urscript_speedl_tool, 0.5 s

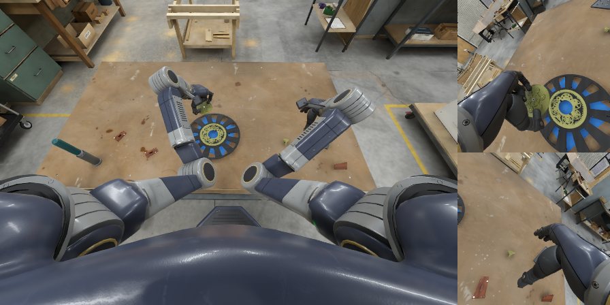R 299 488 377, -1 100 0, 17 0 98, 96, tips 15 -12 123, 21 106 124, 4 106 125, -13 107 122, -28 104 102. L -113 526 481, 1 100 1, -61 2 -79, 28, tips 16 -18 107, 16 -77 108, 6 -44 66, -10 -41 59, -21 -41 53. Base. Head 0 64. Camera 1508, 0 90 44, 100 0 0

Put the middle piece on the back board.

speedl(in_tool([0.003, -0.001, -0.001, 0.00, 0.00, 0.00]), a=5) # right
rq_move(0) # right
set_thumb([0.000, 0.000, 0.000]) # right
set_index([0.000, 0.000, 0.000]) # right
set_middle([0.000, 0.000, 0.000]) # right
set_ring([0.000, 0.000, 0.000]) # right
set_little([0.000, 0.000, 0.000]) # right
speedl(in_tool([-0.002, 0.001, 0.000, 0.00, 0.00, 0.00]), a=5) # left
rq_move(220) # left
set_thumb([0.000, 0.000, 0.000]) # left
set_index([-0.001, 0.001, -0.002]) # left
set_middle([0.000, 0.000, 0.000]) # left
set_ring([0.000, 0.000, 0.000]) # left
set_little([0.000, 0.000, 0.000]) # left
set_base([0.000, -0.016, 0.000])
set_head([0.00, 0.00])
